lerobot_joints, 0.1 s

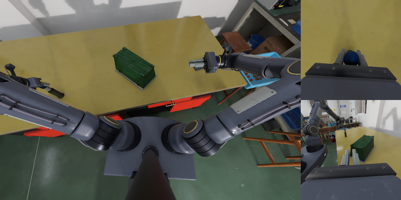R joints 39 34 17 92 45 88 52, 452 -208 1027, 0 99 -15, 100 0 0, 9. L joints 59 28 -11 75 28 43 -67, 340 716 902, 44 17 -88, 34 -94 -1, 36. Torso joints 480. Base. Camera 31 4 1469, 39 2 -92, 5 -100 0
{"right_j1.pos": 39.5, "right_j2.pos": 33.8, "right_j3.pos": 17.0, "right_j4.pos": 91.7, "right_j5.pos": 44.9, "right_j6.pos": 88.2, "right_j7.pos": 51.9, "right_grip.pos": 9, "left_j1.pos": 59.5, "left_j2.pos": 28.2, "left_j3.pos": -11.0, "left_j4.pos": 75.2, "left_j5.pos": 28.3, "left_j6.pos": 42.8, "left_j7.pos": -67.4, "left_grip.pos": 32, "t1.pos": 479.5, "forward.pos": 0.0, "left.pos": 0.0, "turn_left.pos": 0.0}

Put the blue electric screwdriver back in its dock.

{"right_j1.pos": 39.5, "right_j2.pos": 33.8, "right_j3.pos": 17.0, "right_j4.pos": 91.7, "right_j5.pos": 44.9, "right_j6.pos": 88.2, "right_j7.pos": 51.8, "right_grip.pos": 9, "left_j1.pos": 59.3, "left_j2.pos": 28.2, "left_j3.pos": -11.3, "left_j4.pos": 75.1, "left_j5.pos": 27.9, "left_j6.pos": 43.2, "left_j7.pos": -67.0, "left_grip.pos": 57, "t1.pos": 479.6, "forward.pos": 0.0, "left.pos": 0.0, "turn_left.pos": 0.0}
